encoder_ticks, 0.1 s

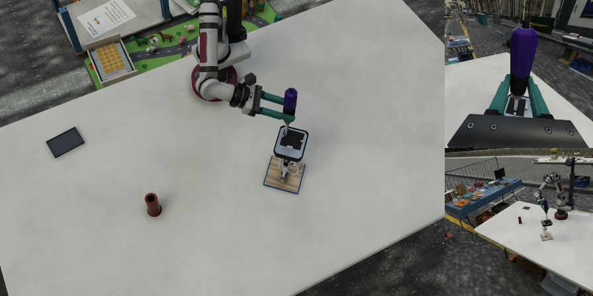R joints 27 13 116 54 88 31, 427 39 347, 53 79 -31, 82 -57 -5, 34. Camera 1059 -482 1519, -45 22 -87, 45 90 -1
2358,2199,3363,2666,3045,2400,34

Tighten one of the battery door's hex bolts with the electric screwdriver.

2376,2220,3359,2659,3081,2381,0
